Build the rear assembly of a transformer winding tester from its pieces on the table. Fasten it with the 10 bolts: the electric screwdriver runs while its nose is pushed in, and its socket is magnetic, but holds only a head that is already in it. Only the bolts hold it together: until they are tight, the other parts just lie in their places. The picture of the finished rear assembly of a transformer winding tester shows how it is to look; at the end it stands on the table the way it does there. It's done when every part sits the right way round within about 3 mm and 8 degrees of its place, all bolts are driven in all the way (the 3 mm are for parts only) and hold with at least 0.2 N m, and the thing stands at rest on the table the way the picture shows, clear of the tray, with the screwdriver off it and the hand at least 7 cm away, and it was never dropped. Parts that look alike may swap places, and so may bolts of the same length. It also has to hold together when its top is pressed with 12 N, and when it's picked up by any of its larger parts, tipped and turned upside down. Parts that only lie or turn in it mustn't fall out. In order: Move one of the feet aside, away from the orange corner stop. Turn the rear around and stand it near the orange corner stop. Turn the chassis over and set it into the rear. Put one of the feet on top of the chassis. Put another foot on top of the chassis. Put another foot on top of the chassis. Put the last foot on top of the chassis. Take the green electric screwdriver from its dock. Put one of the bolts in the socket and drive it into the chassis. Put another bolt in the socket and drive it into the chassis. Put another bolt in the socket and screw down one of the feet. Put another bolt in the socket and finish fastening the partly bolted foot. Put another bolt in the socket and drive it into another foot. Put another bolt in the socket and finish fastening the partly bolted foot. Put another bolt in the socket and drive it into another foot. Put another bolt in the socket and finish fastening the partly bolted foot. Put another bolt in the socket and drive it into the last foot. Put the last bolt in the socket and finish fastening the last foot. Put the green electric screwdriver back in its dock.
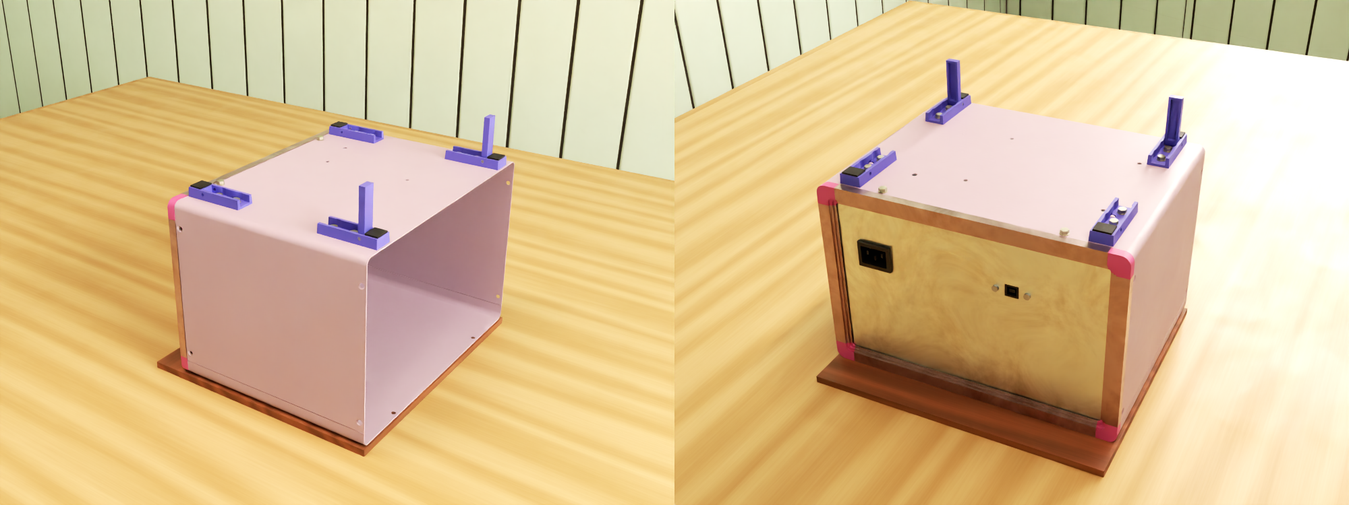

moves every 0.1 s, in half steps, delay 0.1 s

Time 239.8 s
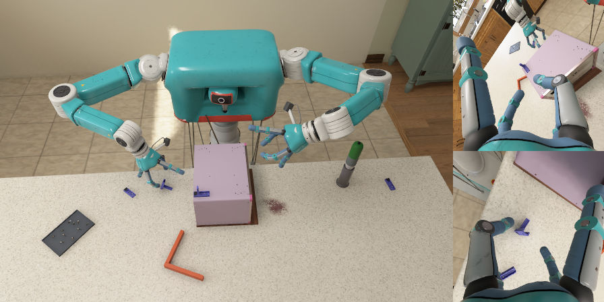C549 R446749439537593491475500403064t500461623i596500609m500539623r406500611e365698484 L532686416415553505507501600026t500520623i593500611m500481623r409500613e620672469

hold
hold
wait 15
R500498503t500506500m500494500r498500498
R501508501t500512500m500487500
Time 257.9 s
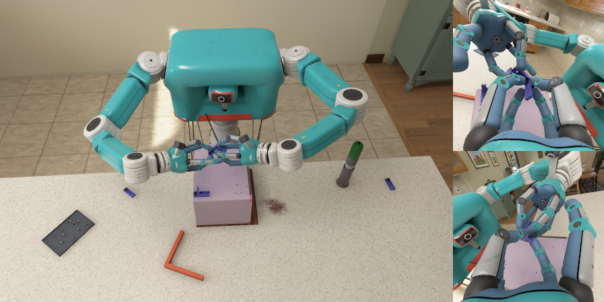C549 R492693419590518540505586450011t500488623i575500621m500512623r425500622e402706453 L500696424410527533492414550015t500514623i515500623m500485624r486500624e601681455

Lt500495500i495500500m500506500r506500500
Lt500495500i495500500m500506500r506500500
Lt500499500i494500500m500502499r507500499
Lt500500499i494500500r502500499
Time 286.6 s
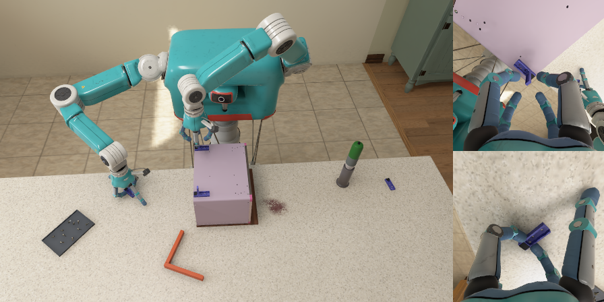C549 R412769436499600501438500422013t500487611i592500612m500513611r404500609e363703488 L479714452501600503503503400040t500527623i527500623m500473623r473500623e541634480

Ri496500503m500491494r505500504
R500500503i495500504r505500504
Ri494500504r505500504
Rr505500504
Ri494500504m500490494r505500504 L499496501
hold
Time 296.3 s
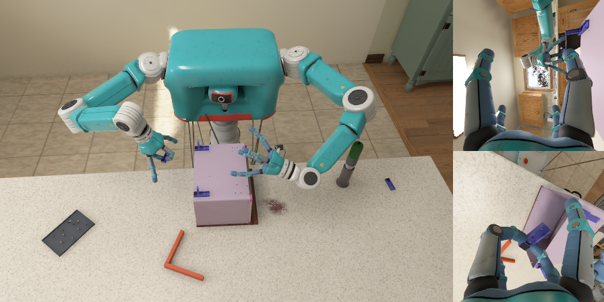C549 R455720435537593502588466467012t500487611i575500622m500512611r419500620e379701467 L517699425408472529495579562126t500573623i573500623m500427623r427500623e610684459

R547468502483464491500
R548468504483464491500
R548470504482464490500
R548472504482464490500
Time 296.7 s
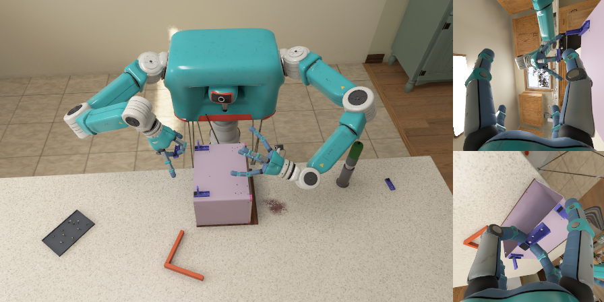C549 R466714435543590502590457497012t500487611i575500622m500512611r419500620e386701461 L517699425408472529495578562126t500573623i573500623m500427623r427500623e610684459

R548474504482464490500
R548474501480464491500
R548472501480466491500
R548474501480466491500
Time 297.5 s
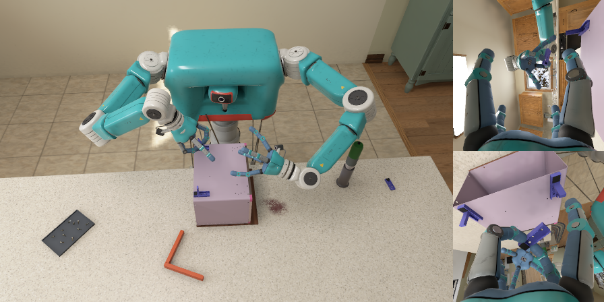C549 R486704435554584502570454554012t500487611i575500622m500512611r418500620e401700452 L517699425408472529495578562126t500573623i573500623m500427623r427500623e610684459

R541482502476466490500
R540484501476468490500
R537486501476468490500
R534490501475468491500
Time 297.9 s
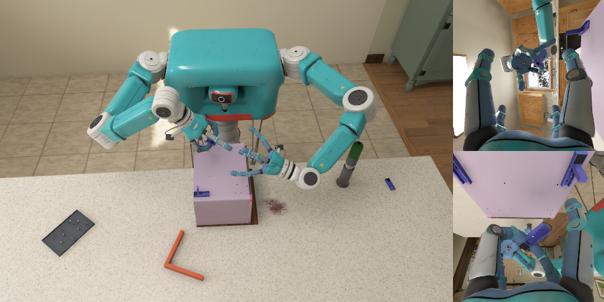C549 R495700435560580503550460577012t500487611i575500622m500512611r418500620e408700449 L517699425408472529495578562126t500573623i573500623m500427623r427500623e610684459

R532490502475470491500
R531492501476470490500
R531496501475470491500
R527500502475470491500
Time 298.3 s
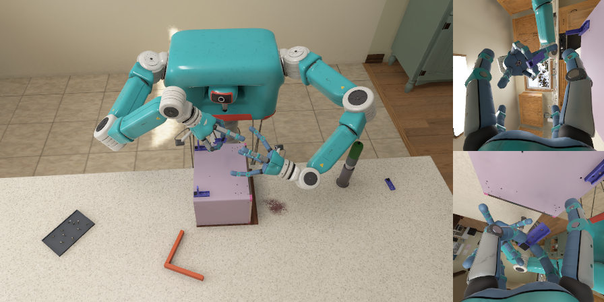C549 R503699435565576503527473592012t500487611i575500622m500512611r418500620e413701448 L517699425408472529495578562126t500573623i573500623m500427623r427500623e610684459

R524500505473470490500
R518502502476474490500
R514502500479480493500
R511502500485484496500
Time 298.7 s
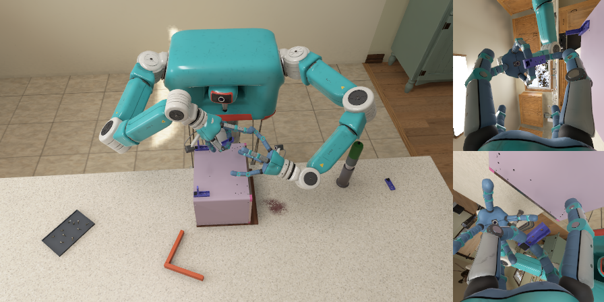C549 R508699435569572503505491599012t500487611i575500622m500512611r418500619e416704447 L517699425408472529495578562126t500573623i573500623m500427623r427500623e610684459

R508502503487486496500
R504500501492492497500
R501498501
hold
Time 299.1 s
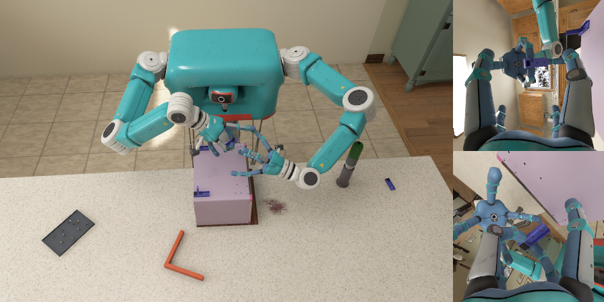C549 R510700435571570503495500600012t500487611i575500622m500512611r418500619e417706448 L517699425408472529495578562126t500573623i573500623m500427623r427500623e610684459

hold
hold
hold
hold
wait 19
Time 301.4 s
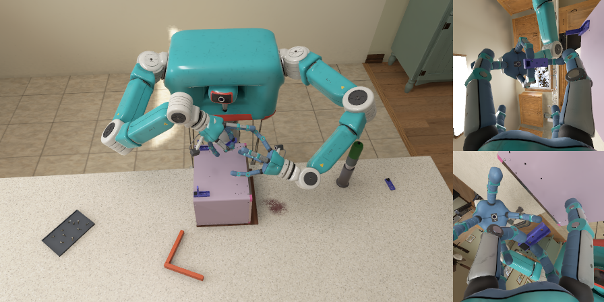C549 R510700435571570503495500600012t500487611i575500622m500512611r417500619e417706448 L517699425408472529495578562126t500573623i573500623m500427623r427500623e610684459

hold
hold
hold
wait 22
Li501500500r499500500
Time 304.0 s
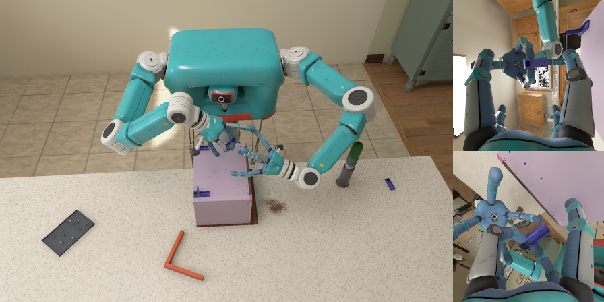C549 R510700435571570503495500600012t500487611i575500622m500512611r417500619e417706448 L517699425408472529495578562126t500573623i573500623m500427623r427500623e610684459

Li507500497r493500497
Li513500493r486500493
Li519500488r485500491
Lr488500493
Li511500492r490500493
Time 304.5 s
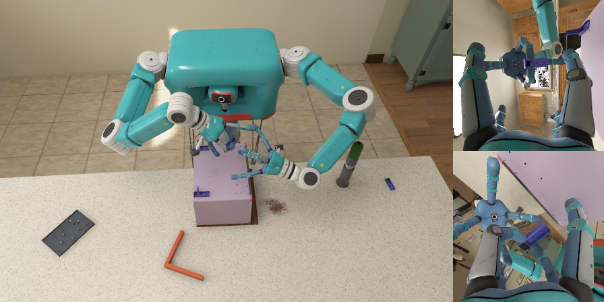C549 R510700435571570503495500600012t500487611i575500622m500512611r417500619e417706448 L517699425408472529495578562126t500573623i587500616m500427623r414500616e610684459

Li507500495r491500493
hold
hold
hold
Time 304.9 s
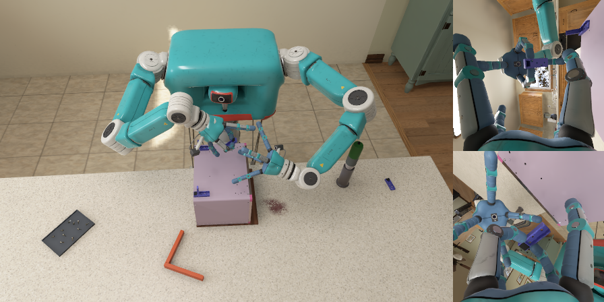C549 R510700435571570503495500600012t500487611i575500622m500512611r417500619e417706448 L517699425408472529495578562126t500572623i596500609m500427623r405500609e610684459

Li501500499
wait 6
R500488503500498503500 L510490502497500494500t500492500m500508500
R501468501498498507500 L531474506492500483500t500488500m500512500e519448520
R506460492498500518500 L556460509488500470500t500488500m500511500
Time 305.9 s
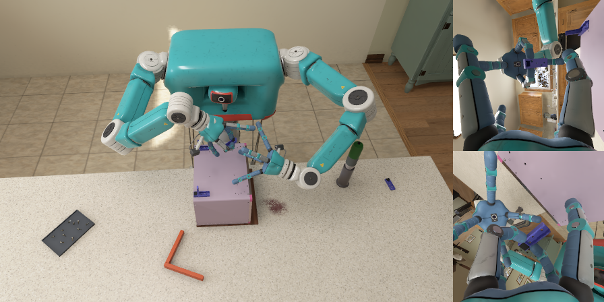C549 R510700435570571504495500600012t500487611i575500622m500512611r417500619e418705447 L517699425408474529497579561126t500571623i595500610m500429624r404500609e611683460

R510476473499502534500 L579452515485500464500t500491499m500510499
R518500452498500544500 L594456517485500462500t500493500m500510500
R522526437498500547500 L600464517485500464500t500495500m500511500
R522546431498502544500 L599472519485502467500t500495500m500511500
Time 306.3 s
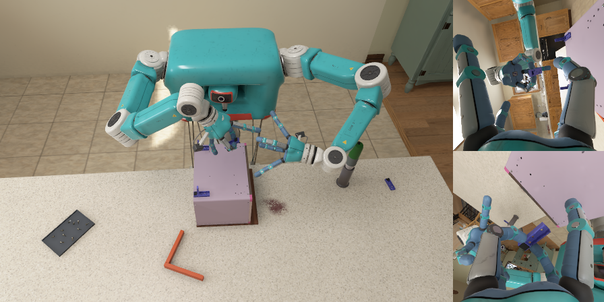C549 R512696429553584503495500600012t500487611i575500622m500512611r417500619e427691445 L533691427405500530516583553100t500557623i595500610m500444623r404500609e620667470

R518558432497502540500 L597476517486502469500t500494500m500511499
R518564438497500537500 L600480517488502470500t500493500m500511496e526466553
R518566447498500535500 L603484517489502472500t500492500m500512492
R516564456497500534500 L604488516489502472500t500492500m500513489
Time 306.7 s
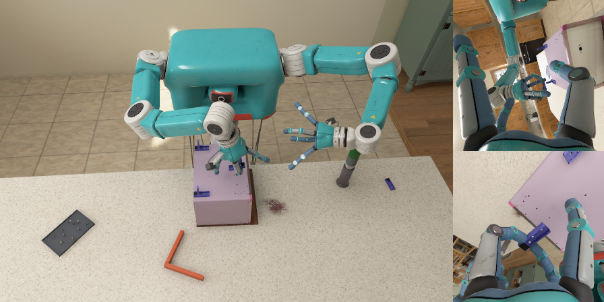C549 R515708414526597502495499600012t500487611i575500622m500512611r417500619e444684446 L555687431408525529536582545080t500550623i595500610m500457622r404500609e627658483

R512554472495500532500 L604490516489500472500t500493497m500512491
R506542483497502525500 L604492516489500472500t500492494m500511495
R503530494498502513500 L603496514489502474500t500490491m500510498
R501522499499500504500 L603502514489504474500t500488491m500506500
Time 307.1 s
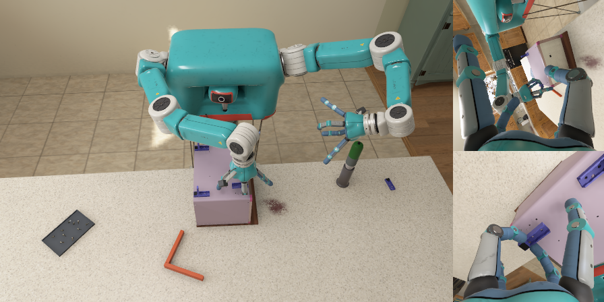C549 R517721407503600501496499600012t500487611i575500622m500512611r417500619e460682450 L578686434415546526553575539055t500540621i595500610m500471612r404500609e632656492

L602508519491502473500t500489494m500504500e511496526
L600510520491502473500t500492497
L596514519489502474500t500494499
L593520516488502473500t500495499
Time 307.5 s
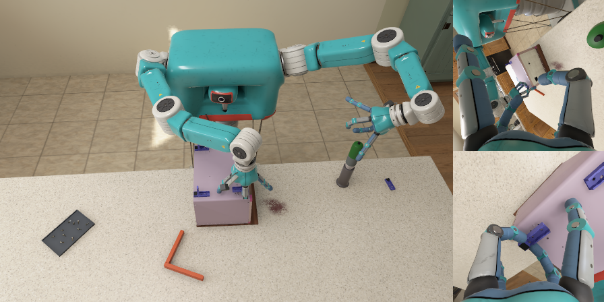C549 R517724407501600500495500600012t500487611i575500622m500512611r417500619e462684450 L600689437426563523567566533036t500527612i595500610m500478611r404500609e635656498

L592526517489502472500t500506502i501500499m500503499
L590532518489502472500t500498500i502500498m500500499
L589542517491502473500m500499500
L589552514491502473500m500499500
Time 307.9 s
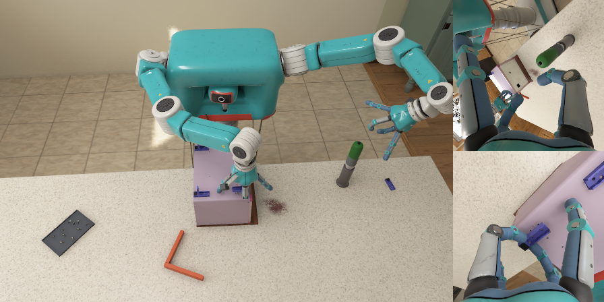C549 R517724406501600500496500600012t500487611i575500622m500512611r417500619e461684450 L621695441441578518580554527034t500527613i595500610m500479611r404500609e638657502

L583560511491502470500e510508516
L576566513491502470500
R500496503 L566570511489504472500
L559578512491502473500
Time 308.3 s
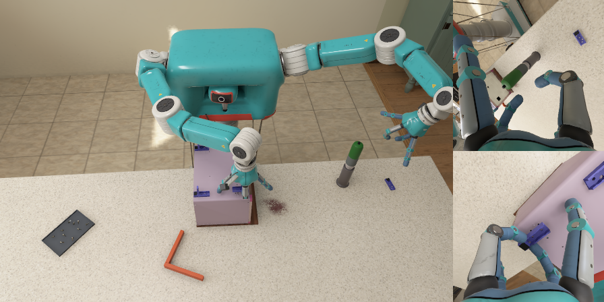C549 R517724406501600500496500600012t500487611i575500622m500512611r417500619e461684450 L638707443456589514589540523030t500522612i595500610m500478611r404500609e640660506

L548582512491502473500
L538586511491502473500e517528526
L532590508491502473500
L530594505490502476500
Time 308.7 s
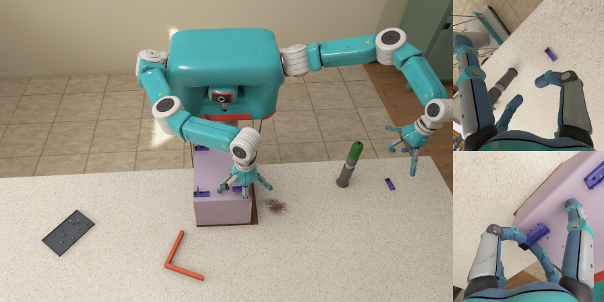C549 R517724407501600500496500600012t500487611i575500622m500512611r417500619e461684450 L651727445477597508596521519030t500522612i595500610m500478611r404500609e643665511

L521590502492502477500
L516584502492500480500
L508574503493500484500
L503558503495502489500
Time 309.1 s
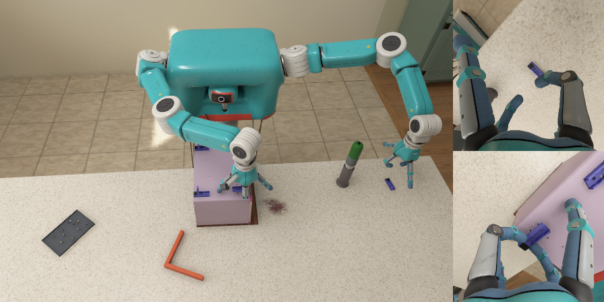C549 R517724407501600500496500600012t500487611i575500622m500512611r417500619e461684450 L656748445494600502598505517030t500522612i595500610m500478611r404500609e645669511

L500542503
L500526503
L501510504
hold
